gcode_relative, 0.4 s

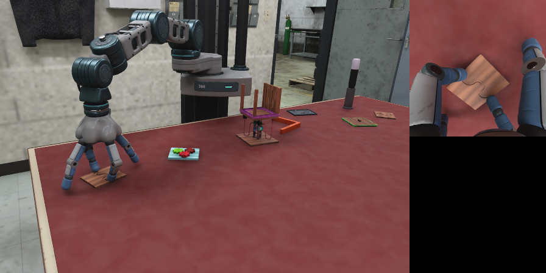R 702 -277 780, 0 0 -100, 66 75 0, 56, tips 0 -38 156, 105 0 153, 0 37 156, -101 0 154. Base. Camera 1454 -17 1169, -93 1 -36, 1 100 2

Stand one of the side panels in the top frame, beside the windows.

G91 G1 X-24.7 Y-3.0 Z1.8 A0.1 B0.2 C-12.0 S41.0
M100 (index) -1.8 0.0 1.0
